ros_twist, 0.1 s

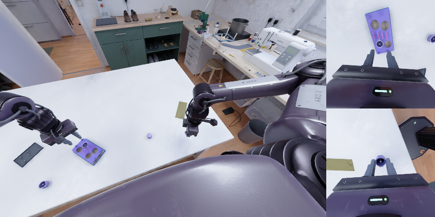R 321 -246 83, 0 0 -100, -89 46 0, 30. L 461 336 115, 0 0 -100, -45 90 0, 36. Base. Camera 125 -28 656, 56 -19 -81, -33 -95 0

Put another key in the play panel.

right_twist: {linear: {x: 0.000, y: 0.005, z: 0.002}, angular: {x: 0.00, y: 0.00, z: 0.00}}
right_gripper: {position: 0.026}
left_twist: {linear: {x: 0.000, y: 0.006, z: -0.002}, angular: {x: 0.00, y: 0.00, z: 0.00}}
left_gripper: {position: 0.036}
cmd_vel: {linear: {x: 0.000, y: 0.146}, angular: {z: 0.00}}
